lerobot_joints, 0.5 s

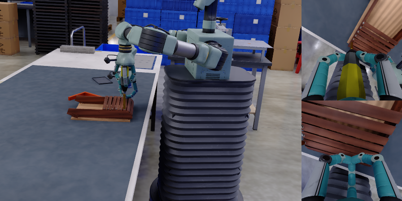R joints 94 16 -102 109 -116 86 -2, 425 10 69, 1 11 -99, -34 -93 -11, 0, tips 0 -6 132, 5 2 132, -6 4 132. L joints 109 34 -99 113 -109 105 9, 442 140 189, 0 2 -100, 82 -57 -1, 27, tips 0 20 144, 12 -18 144, -22 -2 143. Torso joints 275. Base. Camera 491 1696 652, -11 -94 -33, -99 10 5
{"right_j1.pos": 94.3, "right_j2.pos": 16.3, "right_j3.pos": -101.8, "right_j4.pos": 109.2, "right_j5.pos": -115.8, "right_j6.pos": 86.0, "right_j7.pos": -2.4, "right_grip.pos": 0, "right_thumb_x.pos": 0.0, "right_thumb_y.pos": -6.0, "right_thumb_z.pos": 131.7, "right_index_x.pos": 5.5, "right_index_y.pos": 2.3, "right_index_z.pos": 131.6, "right_middle_x.pos": -6.1, "right_middle_y.pos": 3.9, "right_middle_z.pos": 132.1, "left_j1.pos": 108.8, "left_j2.pos": 34.2, "left_j3.pos": -98.6, "left_j4.pos": 112.6, "left_j5.pos": -109.0, "left_j6.pos": 105.5, "left_j7.pos": 8.5, "left_grip.pos": 19, "left_thumb_x.pos": 0.0, "left_thumb_y.pos": 20.0, "left_thumb_z.pos": 144.1, "left_index_x.pos": 12.1, "left_index_y.pos": -17.5, "left_index_z.pos": 143.6, "left_middle_x.pos": -22.3, "left_middle_y.pos": -2.5, "left_middle_z.pos": 143.4, "t1.pos": 275.2, "forward.pos": 0.0, "left.pos": 0.0, "turn_left.pos": 0.0}

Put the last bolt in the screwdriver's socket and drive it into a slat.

{"right_j1.pos": 94.2, "right_j2.pos": 16.3, "right_j3.pos": -101.8, "right_j4.pos": 109.1, "right_j5.pos": -115.8, "right_j6.pos": 86.0, "right_j7.pos": -2.5, "right_grip.pos": 0, "right_thumb_x.pos": 0.0, "right_thumb_y.pos": 0.9, "right_thumb_z.pos": 126.6, "right_index_x.pos": -4.3, "right_index_y.pos": -2.6, "right_index_z.pos": 124.3, "right_middle_x.pos": 3.9, "right_middle_y.pos": -2.3, "right_middle_z.pos": 124.0, "left_j1.pos": 108.5, "left_j2.pos": 34.2, "left_j3.pos": -98.7, "left_j4.pos": 112.7, "left_j5.pos": -109.2, "left_j6.pos": 105.2, "left_j7.pos": 8.8, "left_grip.pos": 8, "left_thumb_x.pos": 0.0, "left_thumb_y.pos": -3.0, "left_thumb_z.pos": 131.1, "left_index_x.pos": -14.0, "left_index_y.pos": 5.6, "left_index_z.pos": 122.5, "left_middle_x.pos": 10.6, "left_middle_y.pos": 5.7, "left_middle_z.pos": 124.3, "t1.pos": 275.2, "forward.pos": 0.1, "left.pos": 0.2, "turn_left.pos": 0.0}
